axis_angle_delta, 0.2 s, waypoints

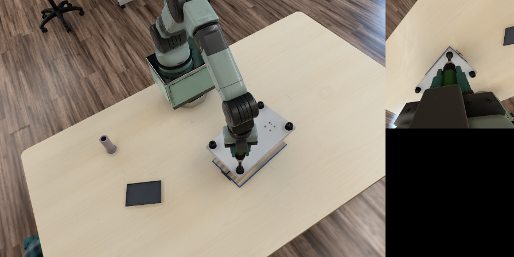R 540 -67 280, 1 0 -100, -47 -88 -1, 32. Camera 894 -322 1084, -53 18 -83, 49 86 -13

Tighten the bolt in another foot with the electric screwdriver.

position: -0.1 0.0 -0.5; rotation: -0.35 0.89 0.29 0.3; gripper: 0.0
